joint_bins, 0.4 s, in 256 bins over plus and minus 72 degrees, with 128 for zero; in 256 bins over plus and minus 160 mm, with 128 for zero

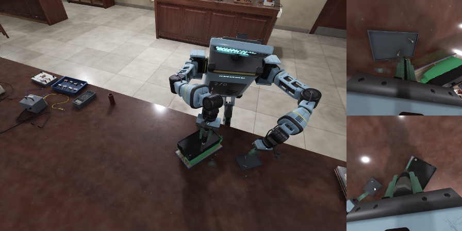R joints 127 21 -79 64 -99 99 -129, 663 -168 276, 20 -3 -98, -16 -99 0, 29. L joints 123 33 -109 81 -65 58 55, 593 142 80, 1 -39 -92, 29 -88 37, 4. Torso joints 374. Base. Camera 1240 -264 1009, -69 -8 -72, -14 99 1

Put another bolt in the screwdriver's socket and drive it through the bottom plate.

130 119 129 132 130 130 134 44 114 139 147 130 138 126 70 0 128 128 128 128
